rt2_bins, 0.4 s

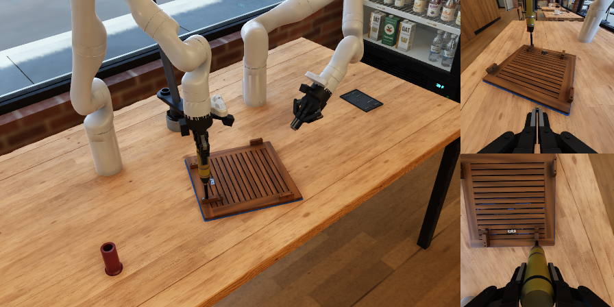R 430 -182 959, 1 0 -100, 91 -40 1, 33. L 402 226 871, -1 -78 -63, -100 0 2, 2. Camera 1337 -752 1770, -64 47 -61, 62 79 -4

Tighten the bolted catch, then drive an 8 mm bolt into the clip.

0 128 128 128 128 128 128 186 128 128 128 128 128 128 255
